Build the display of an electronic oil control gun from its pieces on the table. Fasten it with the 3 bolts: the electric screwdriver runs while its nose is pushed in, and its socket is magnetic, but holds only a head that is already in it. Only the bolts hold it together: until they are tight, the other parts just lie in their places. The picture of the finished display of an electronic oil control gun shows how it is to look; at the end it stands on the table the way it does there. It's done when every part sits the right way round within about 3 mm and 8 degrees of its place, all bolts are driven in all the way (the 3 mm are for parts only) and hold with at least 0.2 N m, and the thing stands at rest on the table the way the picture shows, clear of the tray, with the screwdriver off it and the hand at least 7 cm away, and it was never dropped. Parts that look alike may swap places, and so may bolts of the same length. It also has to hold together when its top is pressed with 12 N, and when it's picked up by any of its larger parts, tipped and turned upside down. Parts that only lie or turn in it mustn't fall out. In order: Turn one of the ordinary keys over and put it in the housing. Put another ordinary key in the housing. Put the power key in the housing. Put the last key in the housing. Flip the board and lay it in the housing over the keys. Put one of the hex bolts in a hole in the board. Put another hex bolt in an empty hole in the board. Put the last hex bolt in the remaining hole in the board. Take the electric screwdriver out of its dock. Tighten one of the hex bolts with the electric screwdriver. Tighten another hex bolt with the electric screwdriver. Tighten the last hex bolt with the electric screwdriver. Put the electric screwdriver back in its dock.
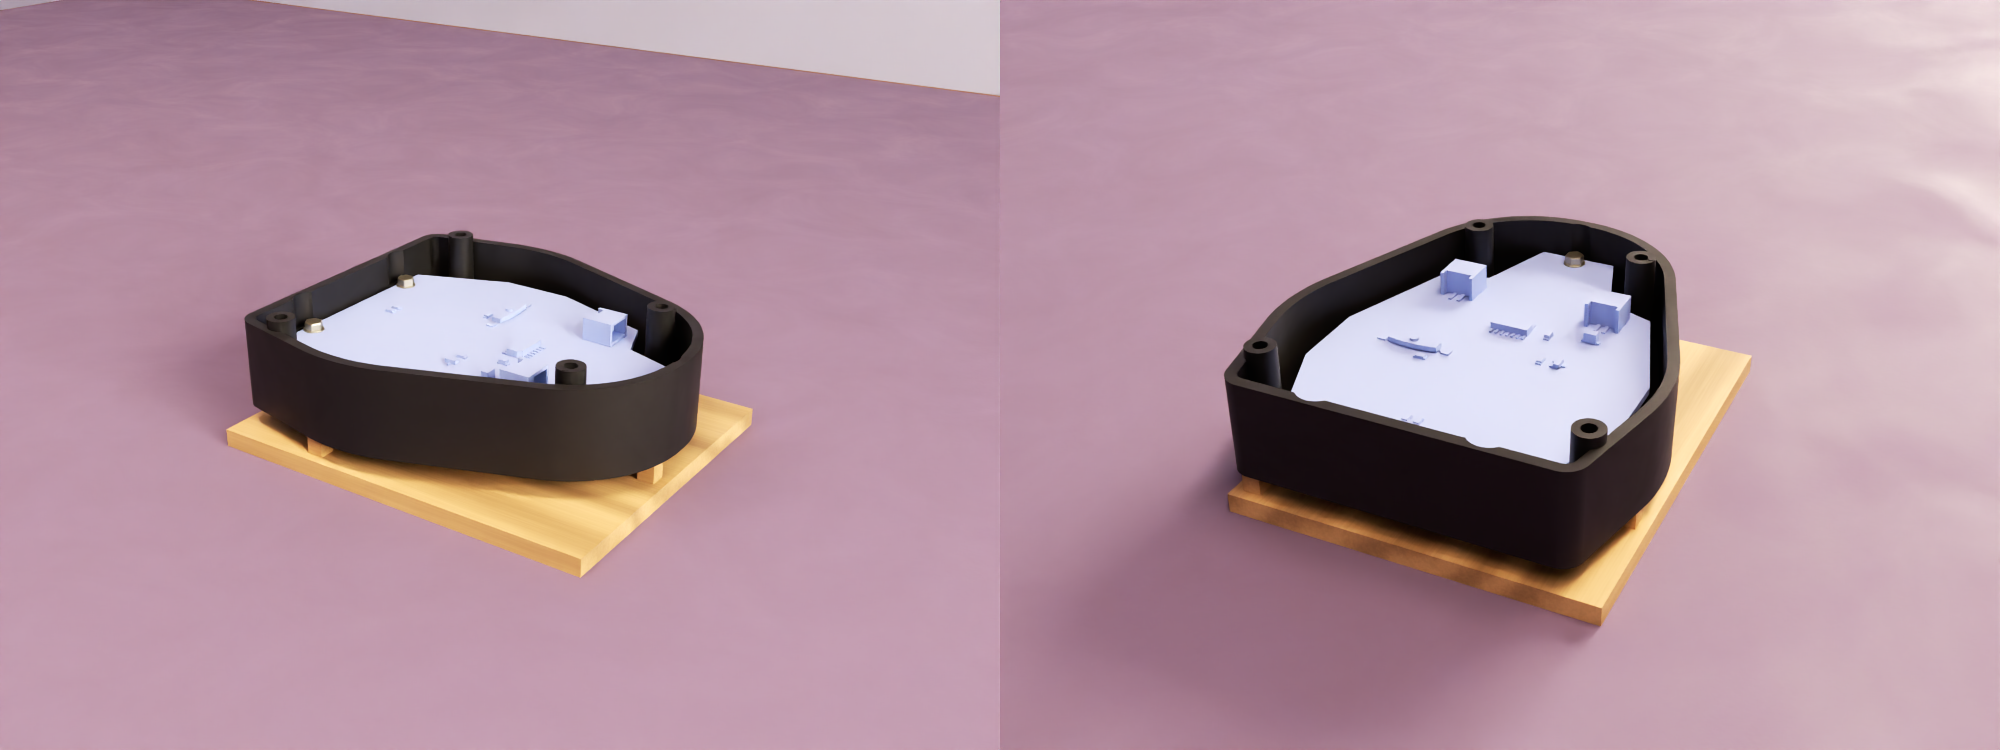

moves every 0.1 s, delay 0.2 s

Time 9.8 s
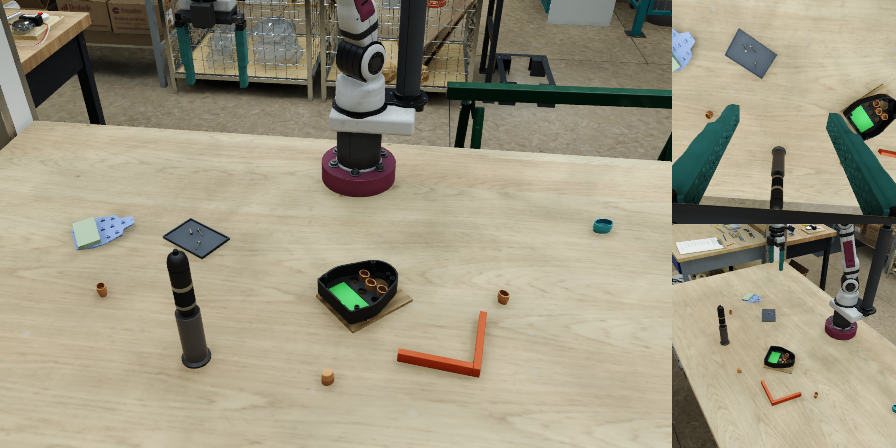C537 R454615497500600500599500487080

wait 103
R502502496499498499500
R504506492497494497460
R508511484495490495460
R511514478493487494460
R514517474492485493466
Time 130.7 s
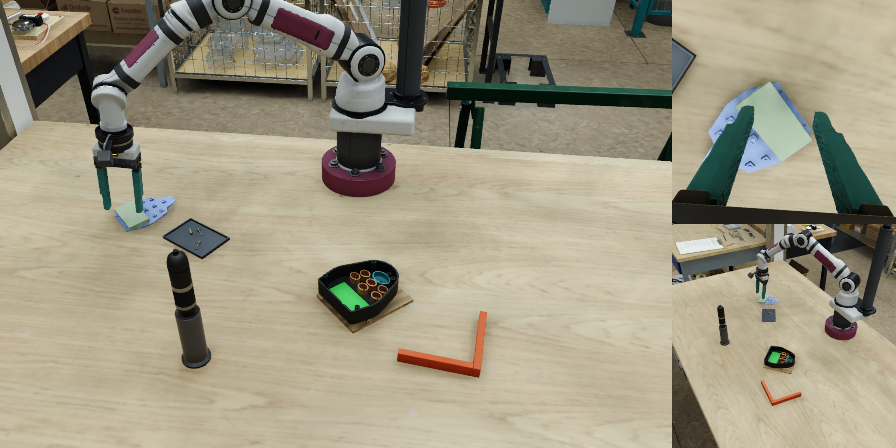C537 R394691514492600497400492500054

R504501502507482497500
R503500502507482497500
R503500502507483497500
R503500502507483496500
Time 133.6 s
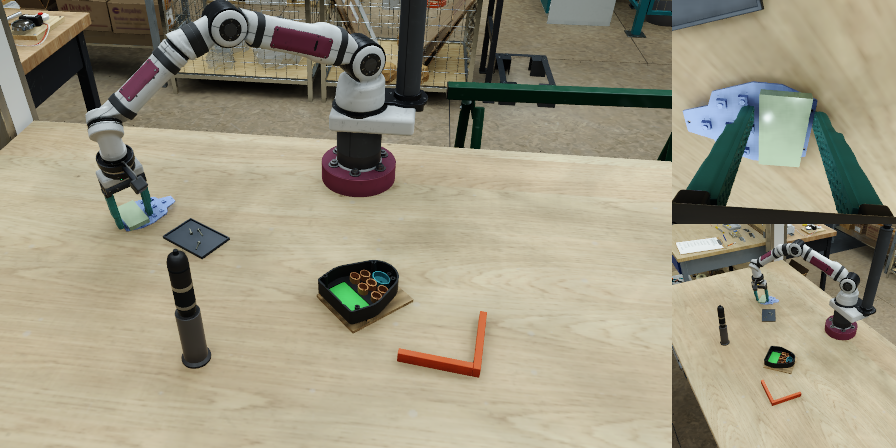C537 R398700516497598520421510440054

R500500500500500500490
R500500500500500500490
R500500500500500500490
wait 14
R500499500
R500491500
R501483499
R510479495501496499500
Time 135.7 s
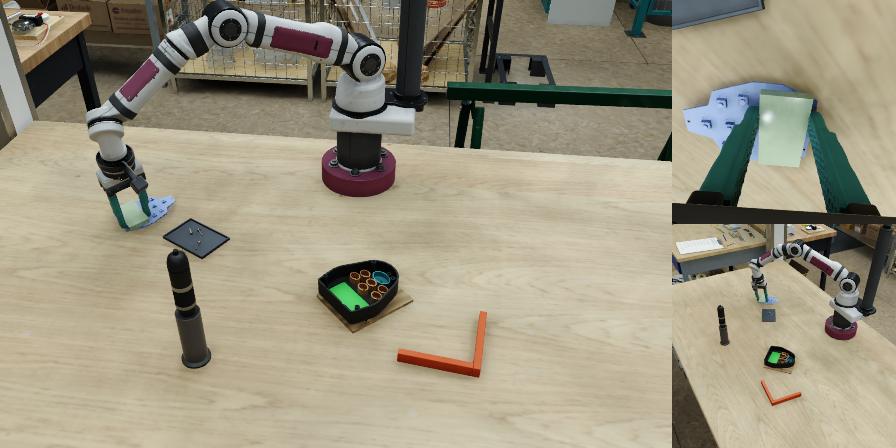C537 R398699516497598520421510440043

R522480490502490498500
R533485485504486498500
R541490482505483497500
R545493481505482496500
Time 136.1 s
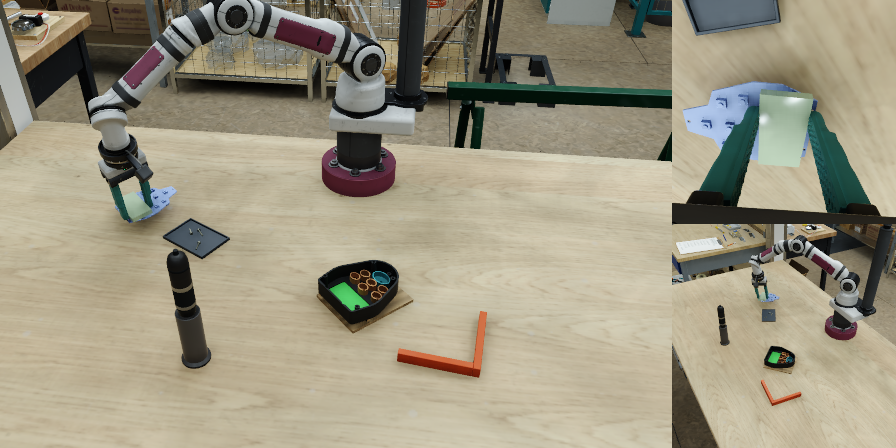C537 R402692514496598521425511434043

R546493480505481496500
R546493478505481497500
R546494478505481497500
R546494478506482497500
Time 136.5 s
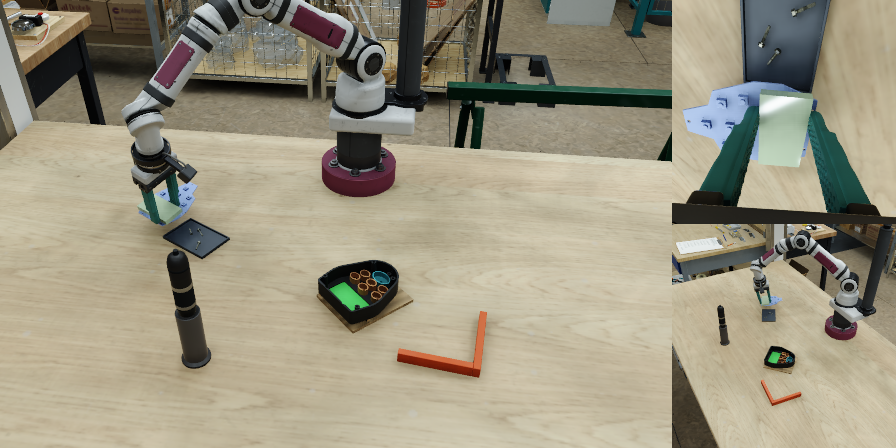C537 R420688506493596526445518419043

R545493479506482497500
R546493479505482497500
R546493479505481498500
R546493478506481498500
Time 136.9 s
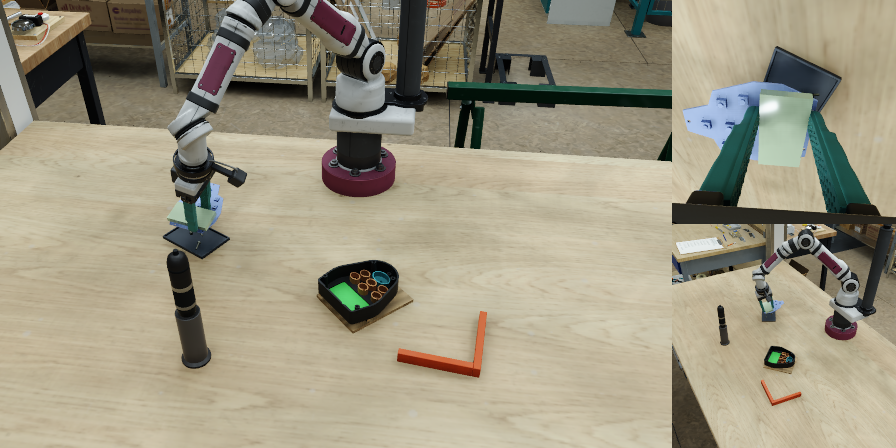C537 R439685497487594531469526409043

R546493478506482498500
R546493477505482499500
R546494477505481499500
R546494477506481499500
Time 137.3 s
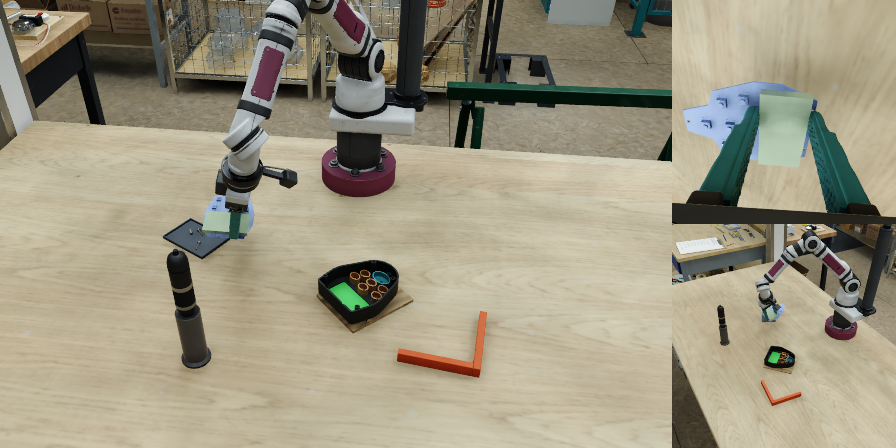C537 R459682488479592534495534406043

R546494477506482500500
R546495476505482500500
R547495476505481500500
R547495476505481500500
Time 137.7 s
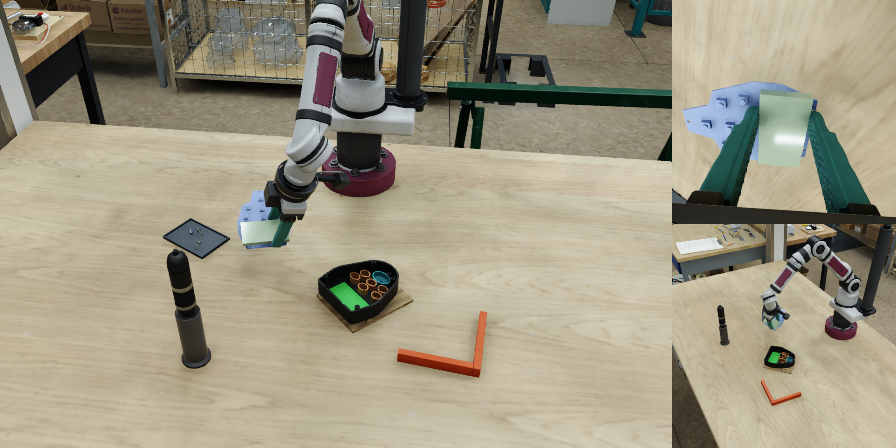C537 R478680479469589535520542411043

R548494476505481501500
R548494477505481501500
R548494477505481502500
R547494478505482502500
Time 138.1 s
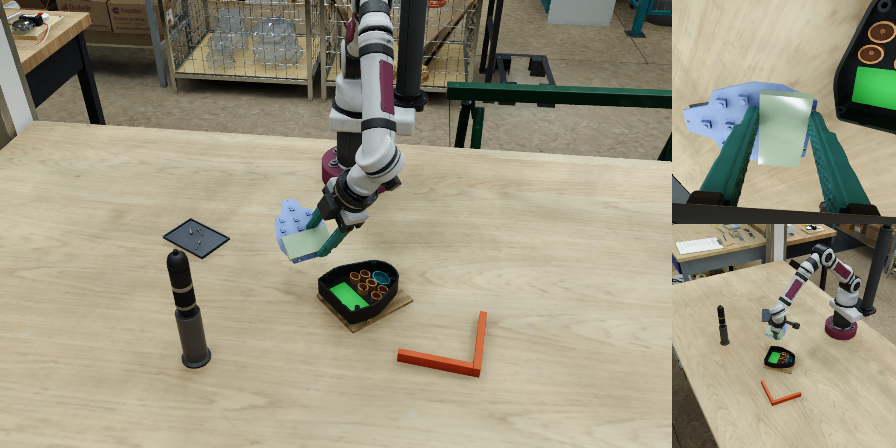C537 R498677469459585531542549423043

R547496477505482502500
R543502476504484502500
R539510475503486502500
R531521474502490501500
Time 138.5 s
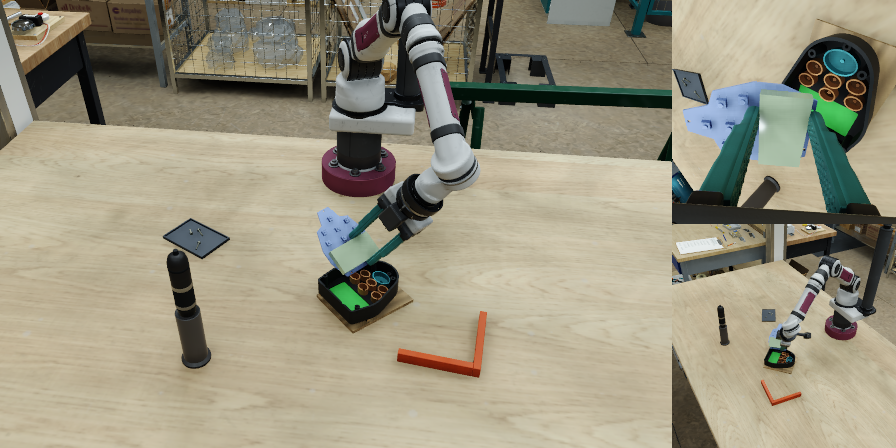C537 R517675460448581525558556441043

R524531473501493500500
R517535476500495500500
R511533482
R506524489
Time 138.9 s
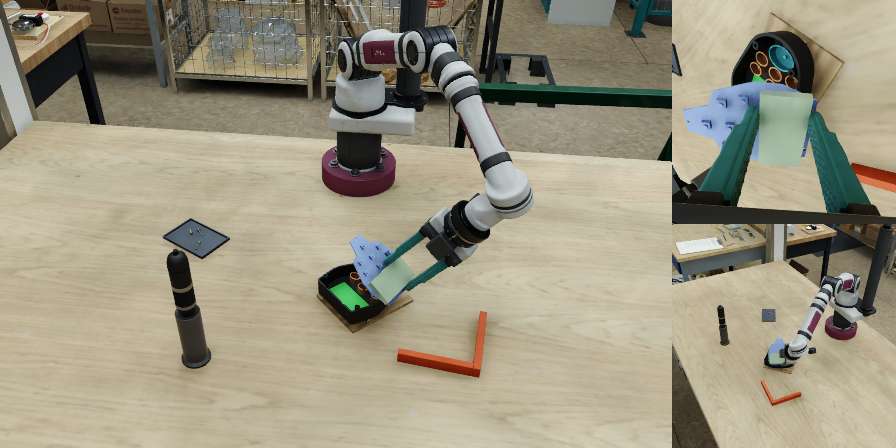C537 R531682450442579521565560453043

R502516495
R500511498
R500508499500499500500
R501506500
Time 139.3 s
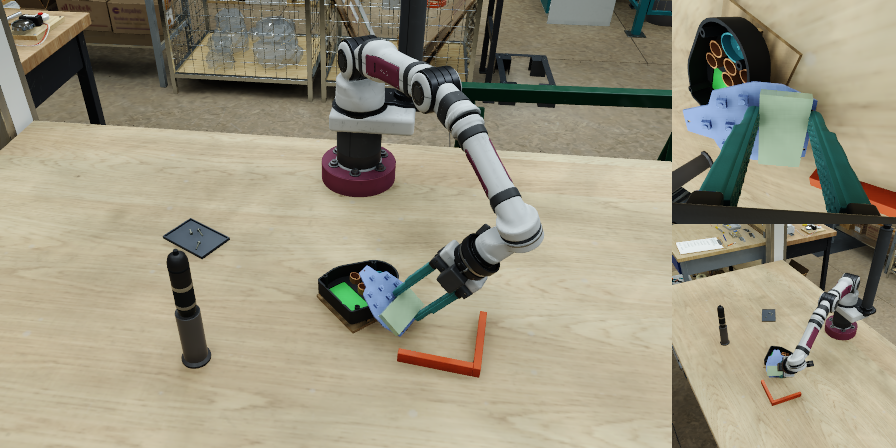C537 R534693445442579519566560454043

R501504500
hold
hold
hold
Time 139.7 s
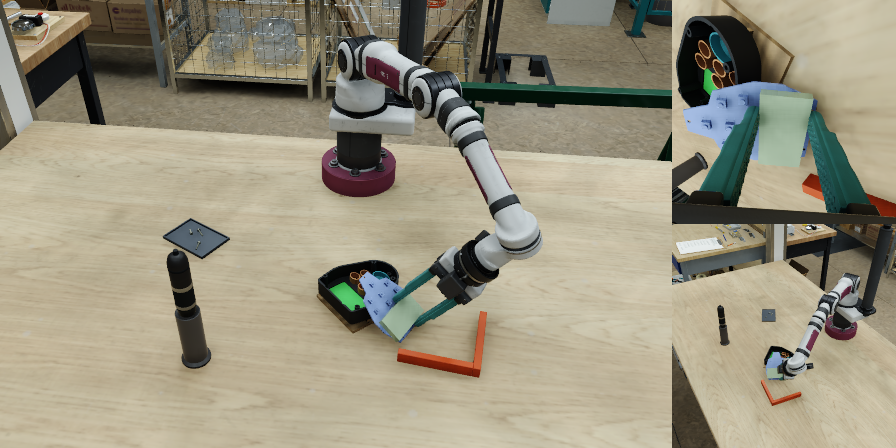C537 R534696445442579518566560455043

hold
hold
R500500500500500500514
R500500500500500500511
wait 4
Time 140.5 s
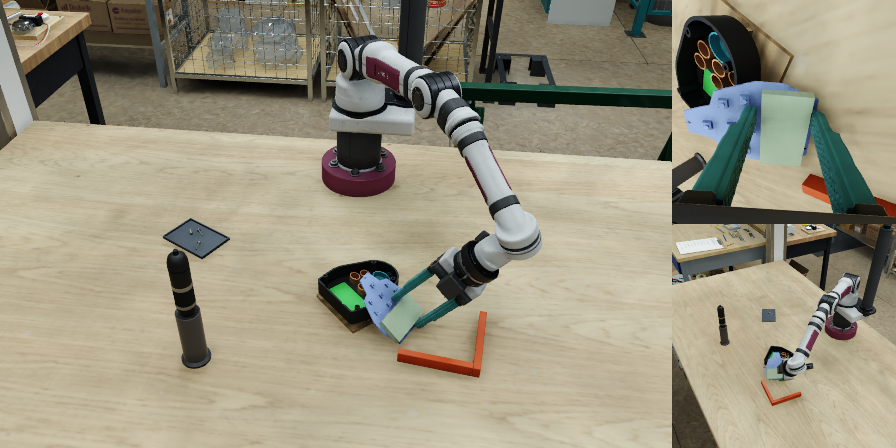C537 R534695445442579519566560455053

R501501499
R503499498
R506495497
R508490497
R508489497
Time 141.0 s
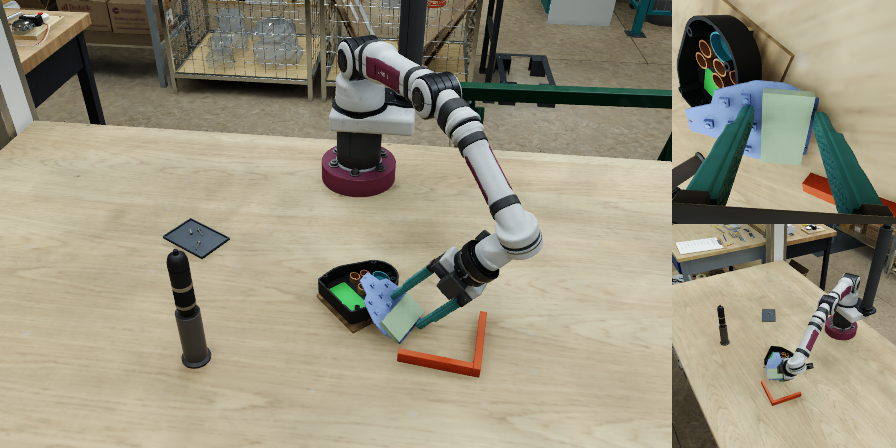C537 R535695444442579519566560455054

R507492498
R504495499
hold
hold
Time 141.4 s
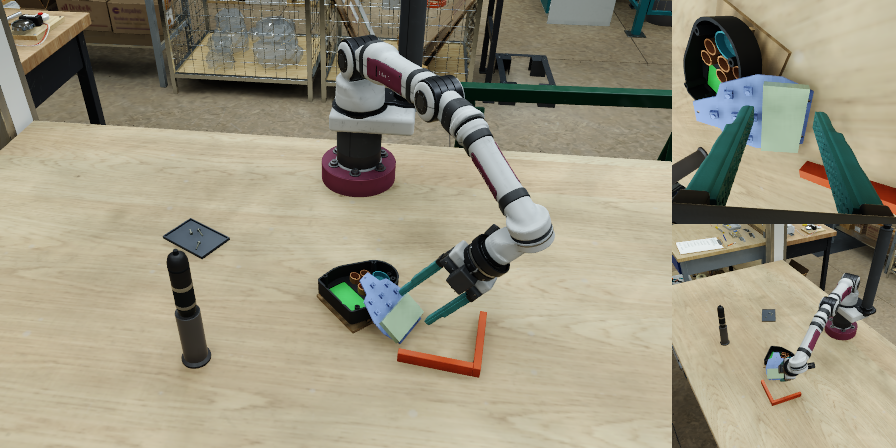C537 R538691443442579519567559455054

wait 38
R499495501502500498500
R497488503505499495500
R495488505508499492500
R493492507511498488500
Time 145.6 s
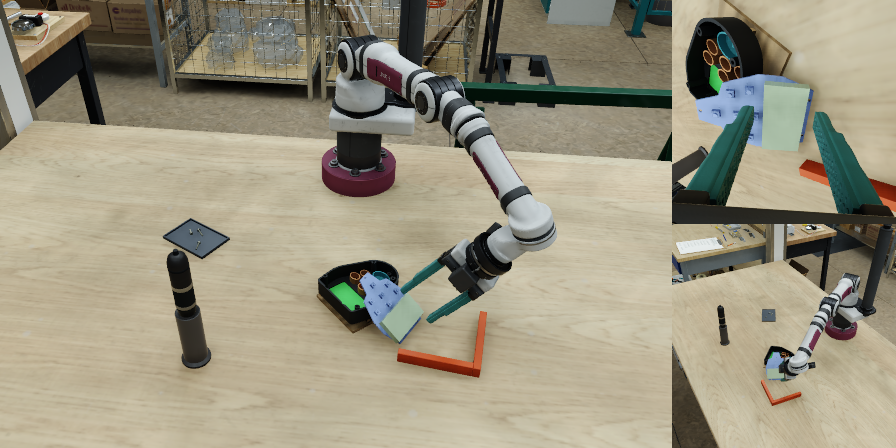C537 R538690443442579519567559455054

R493494508512498485500
R493494508512498484470
R493494508511498484500
R494494508510499483500
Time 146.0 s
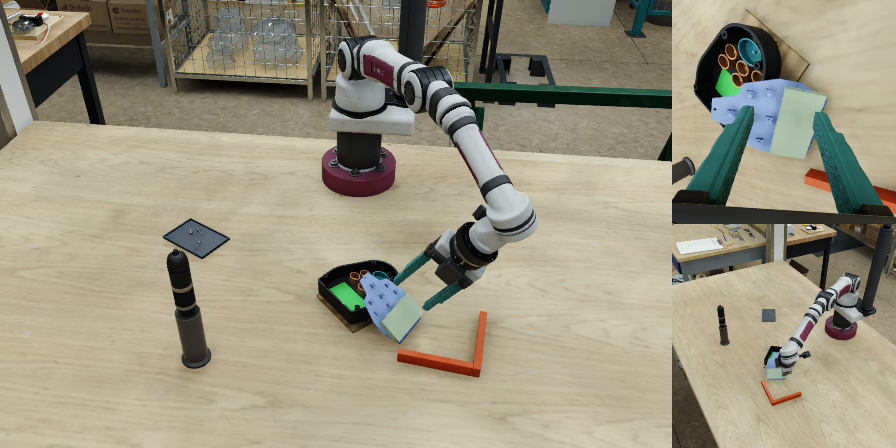C537 R536686446455584530577553466054

R495494508508499482500
R495495508507499482500
R495495508506500481500
R495495508505501481500
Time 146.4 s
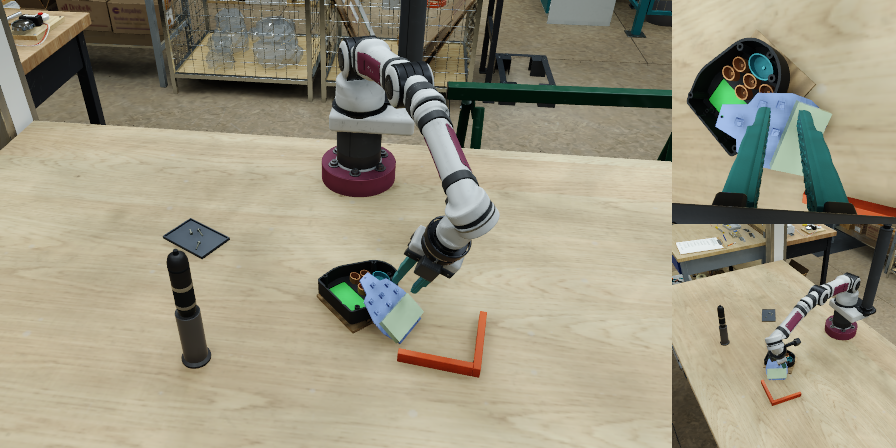C537 R533683449476588541590537474024

R496495507503501481500
R496495506501502480500
R497495506500503480500
R497495506498503481500
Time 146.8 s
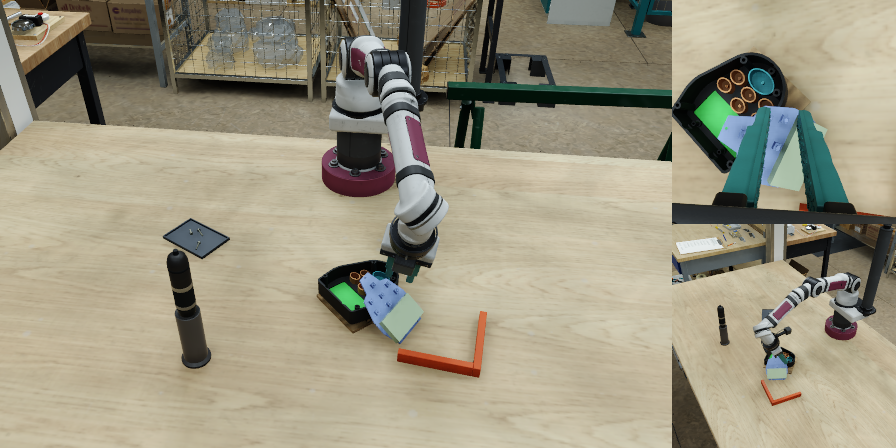C537 R531681452500588547596512476024

R496495505497504481500
R496494504495505481500
R496495503494505482500
R496495502493506483500
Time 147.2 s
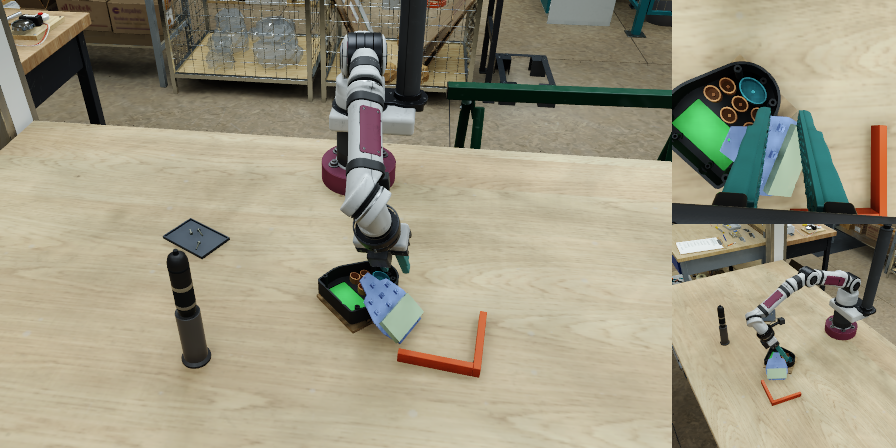C537 R530679455528585545595484472024

R495496501491508484500
R494496501490509486500
R493496500489509487500
R493496499488510488500
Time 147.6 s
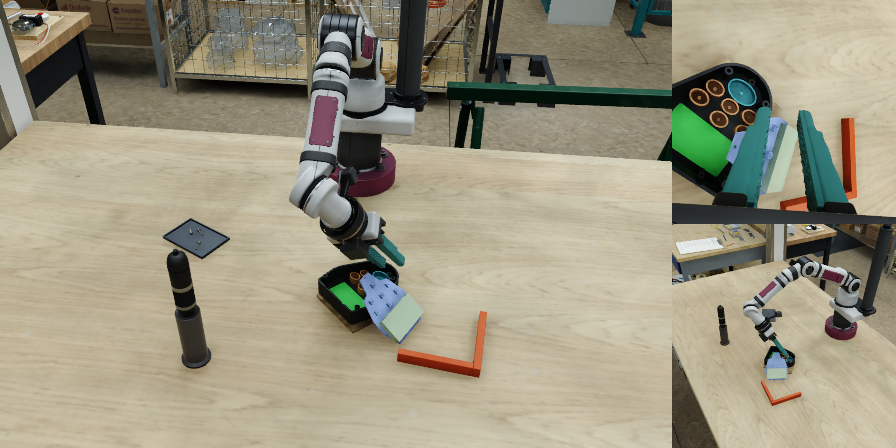C537 R528677455552579532584458467024

R492496499488511490500
R490496499488512492500
R488497499487512494500
R487497498487513495500
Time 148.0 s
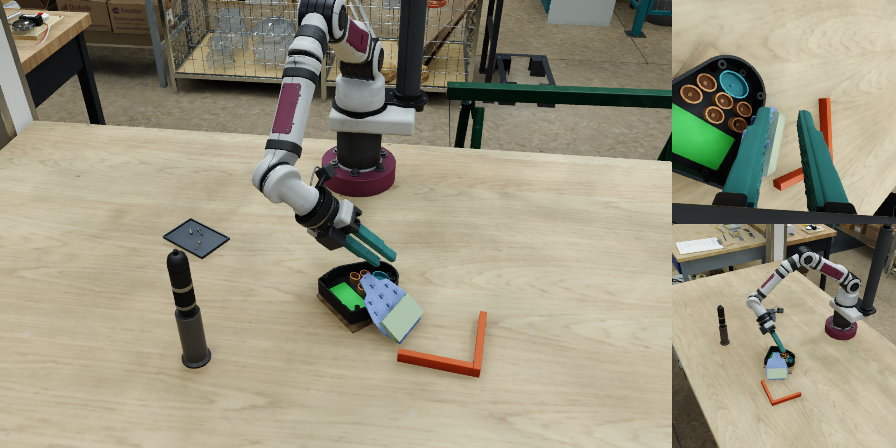C537 R525676455569572510570438464024

R486497499487514497500
R485497499488515499500
R485498499489515500500
R485500500489514501500
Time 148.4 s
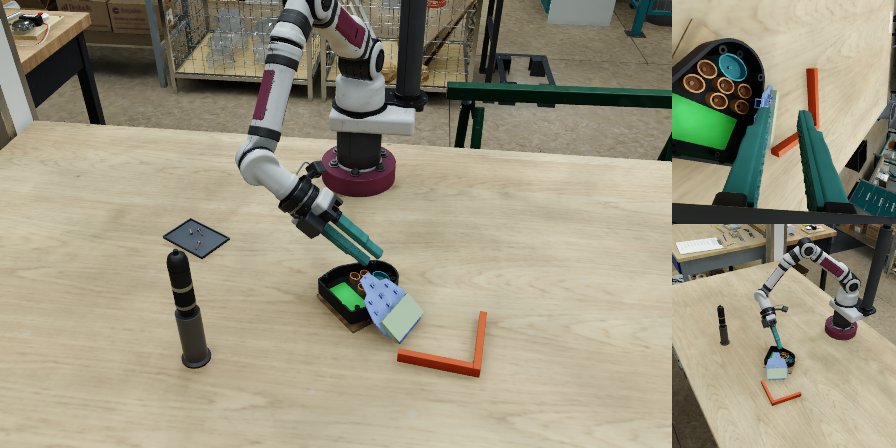C537 R519674455574565483557426465024

R489506500492512502500
R496512499496508502500
R503517496
R507519494500501501500
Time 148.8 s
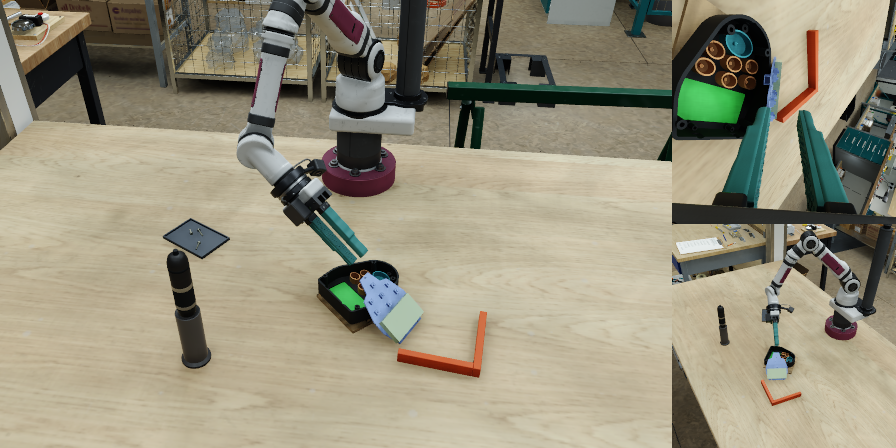C537 R514675454567561458551421466024

R510516493
R510512493
R508508495
R505504497
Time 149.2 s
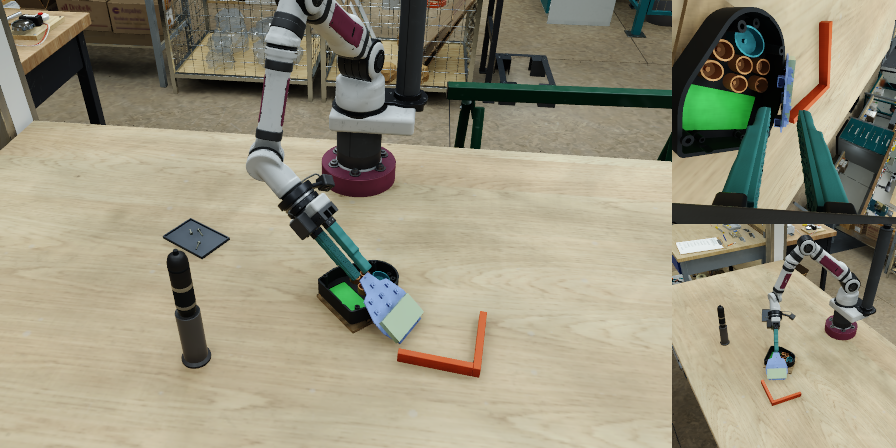C537 R516682452565562456551421465024

R503502499
hold
R500500500
R500500500500500500476
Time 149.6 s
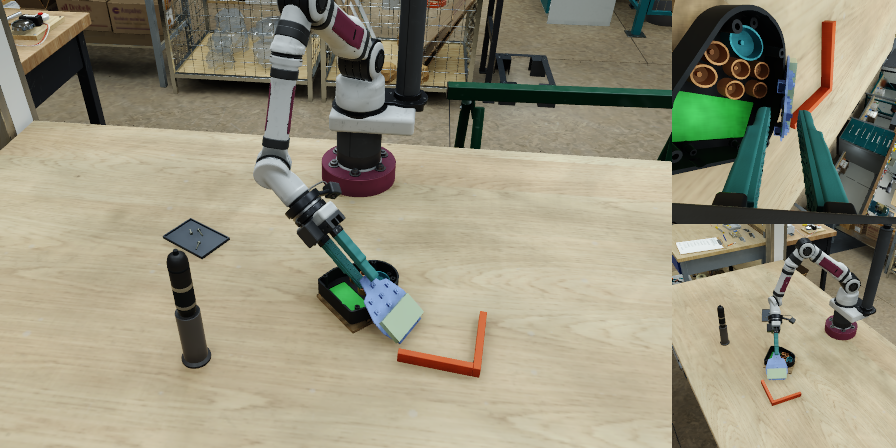C537 R519685451565562456551421465024

hold
R500500500
hold
hold
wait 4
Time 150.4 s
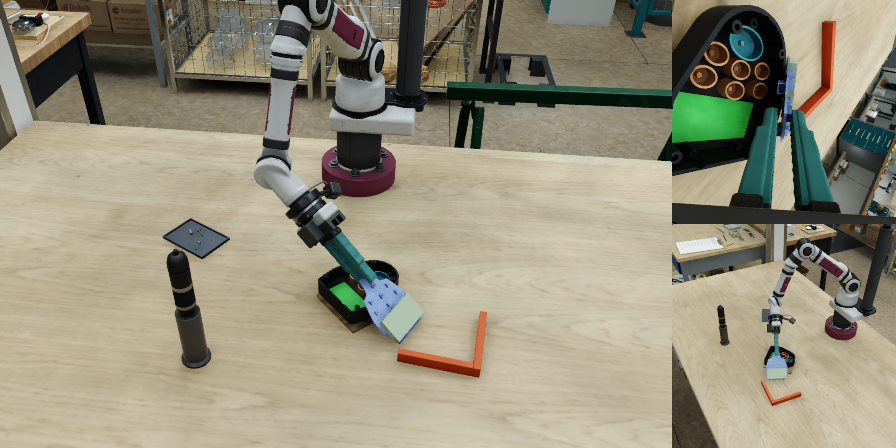C537 R519685451565562456551421465004

R500500500500500500500
hold
hold
hold
hold
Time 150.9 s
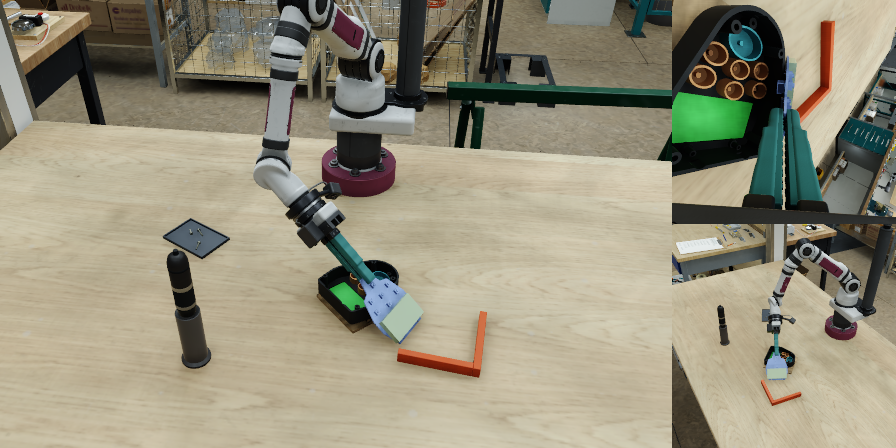C537 R519684451565561455551421465002

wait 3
R499498500
R499494500
R500486501
R501479501
R503477501501497499500
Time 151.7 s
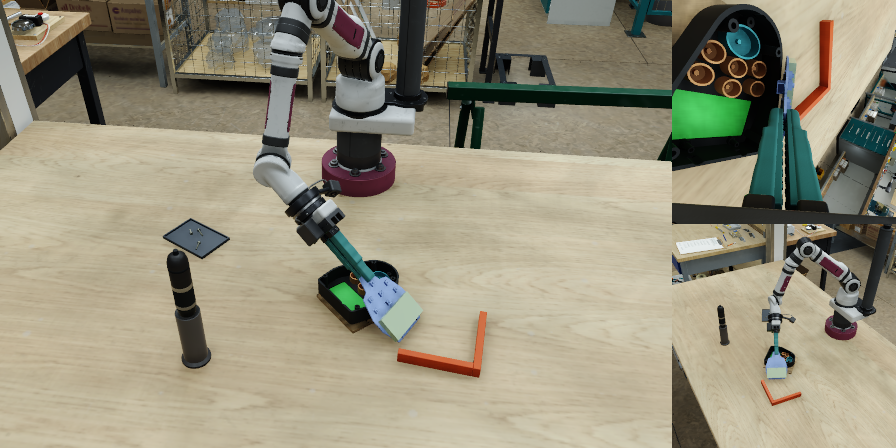C537 R518683451565562456551422465002

R506479503502494498500
R509485505505490497500
R512492507508487497500
R514496509510485497500
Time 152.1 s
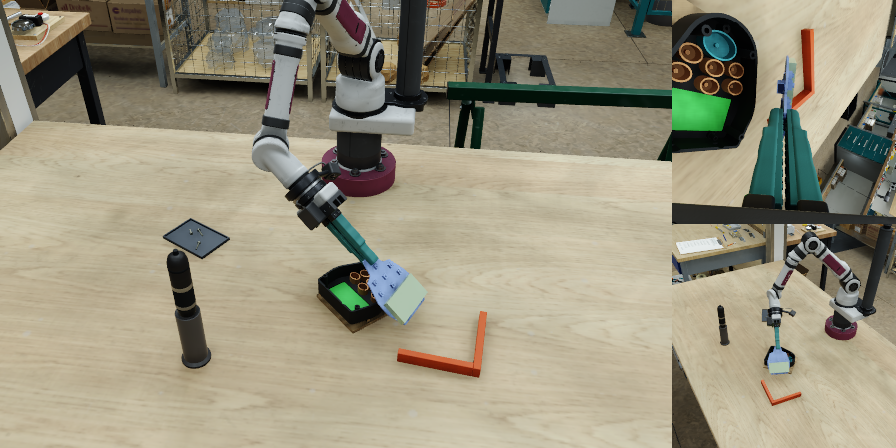C537 R520674452568562461552422466002

R515498510510485498500
R515498510510485499500
R514498510511485501500
R513498510512485502500
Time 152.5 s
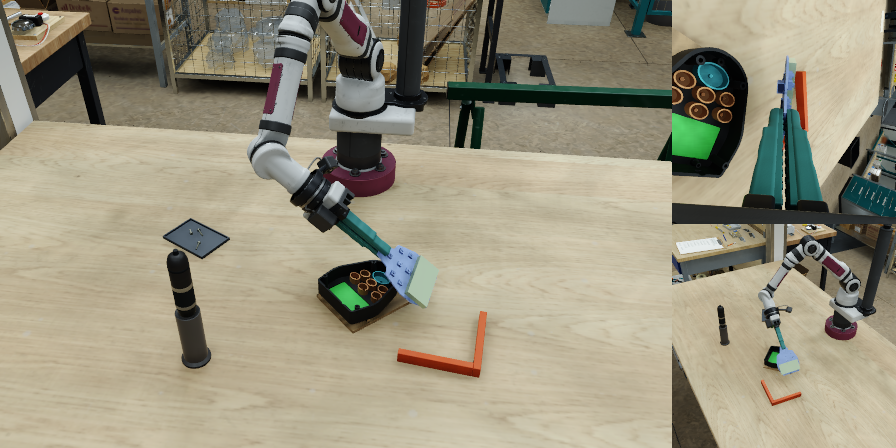C537 R526672456575565487558426466002

R513498511512485503500
R513498511511486503500
R512498510511486505500
R511499510511486506500
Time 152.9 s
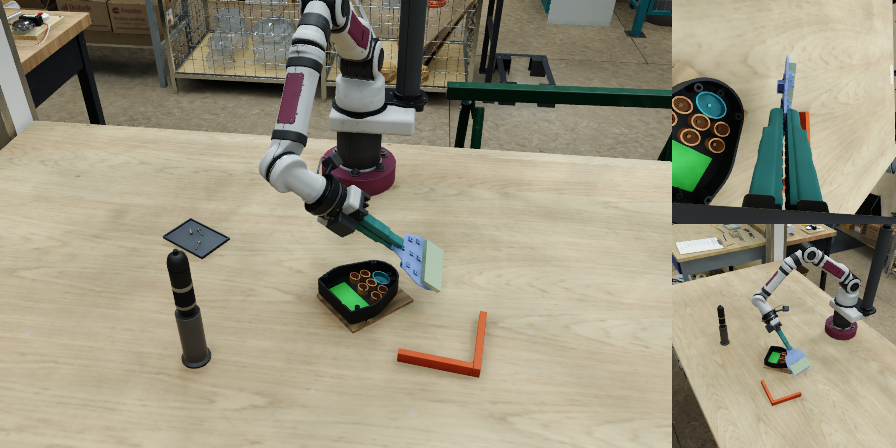C537 R531671461572568515568434468002

R510499510511487507500
R510499511511487509500
R510498511510487510500
R509499510509488511500
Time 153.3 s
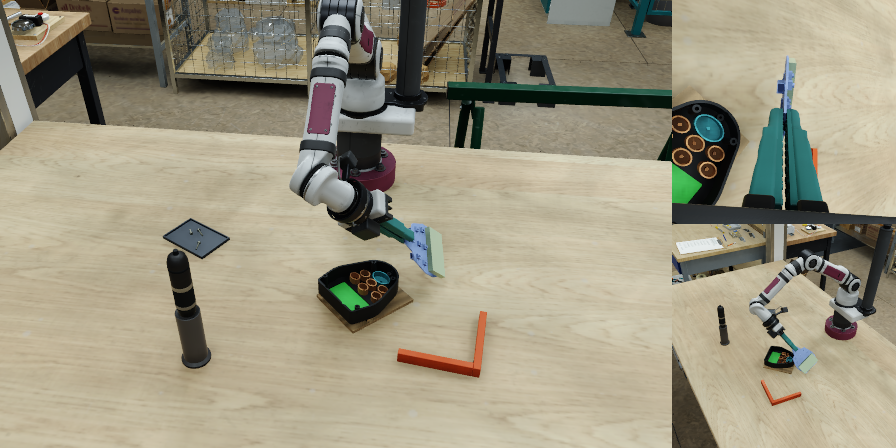C537 R536671465559570540581447474002

R509500510508488511500
R509500510508488512500
R508500509507489514500
R507500508506489515500
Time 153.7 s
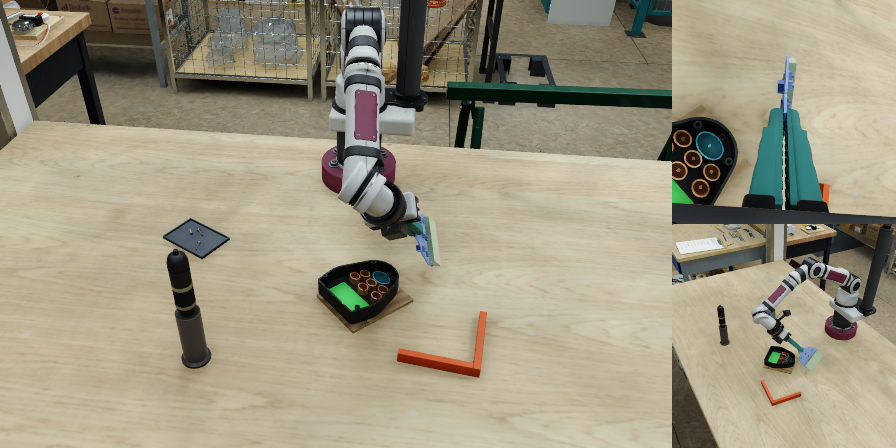C537 R540671469537572558592465484002

R507500508505489515500
R507501507503489515500
R506501507502490515500
R506501506501490516500
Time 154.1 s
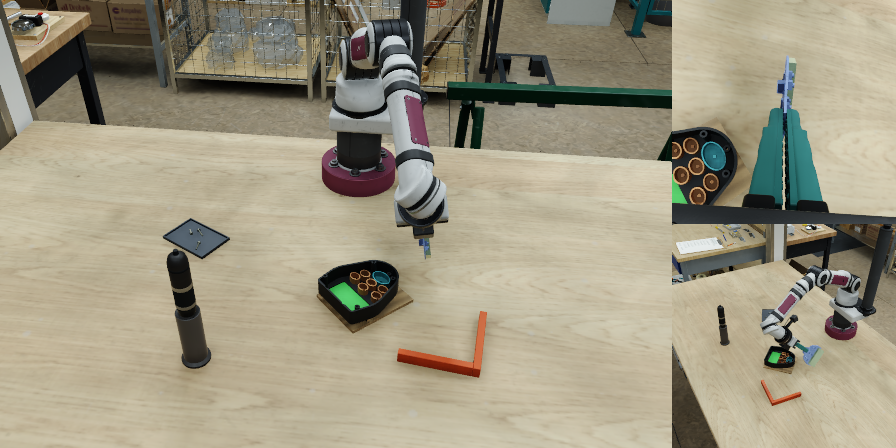C537 R542671473510573568599488498002

R506501506500490516500
R507501506499491516500
R507502505497491516500
R507502505496491517500
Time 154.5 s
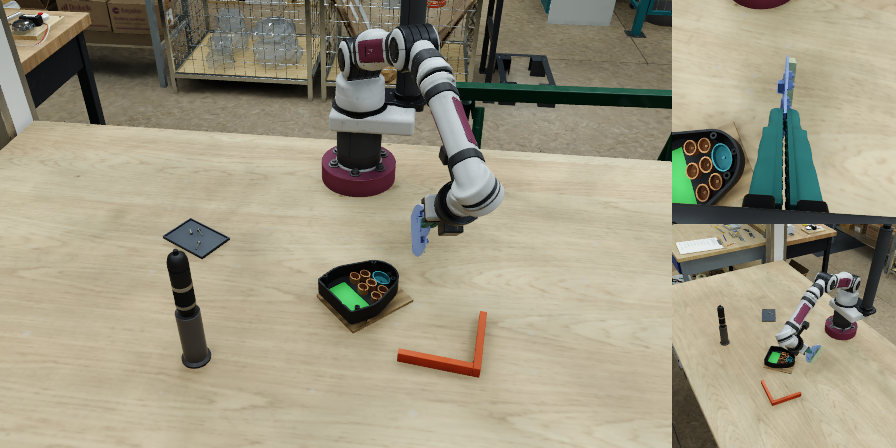C537 R545671476483572567598511513002

R506502505495492516500
R506502504494492516500
R507503503493492515500
R508503503492492515500
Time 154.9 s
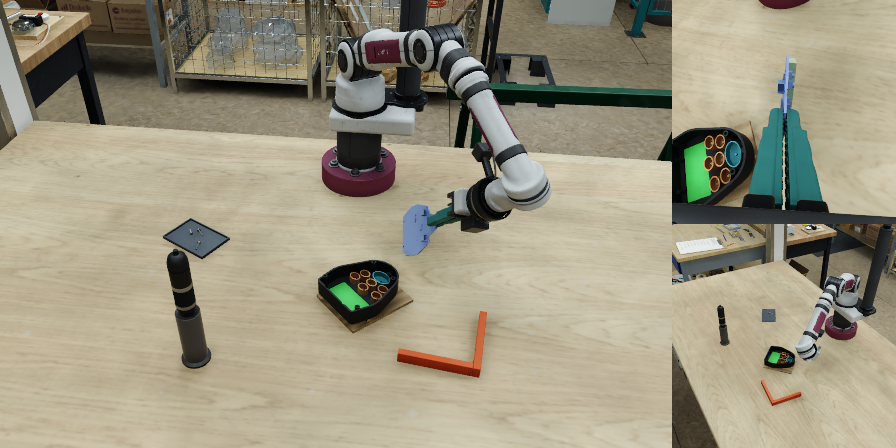C537 R548672478457569558590536523002

R508503504491492514500
R508503504489492514500
R509503503488492513500
R509503502488492512500
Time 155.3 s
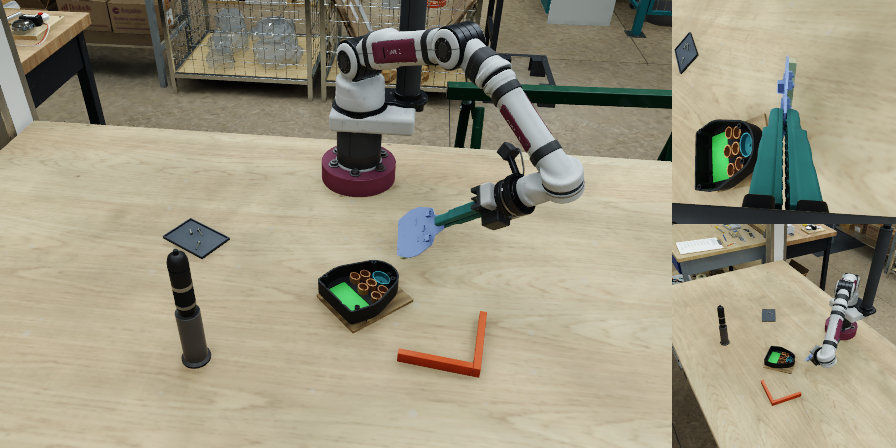C537 R551674479436565542577558528002

R508502502487493511500
R508502503486493511500
R509502503485493510500
R509503503485493509500
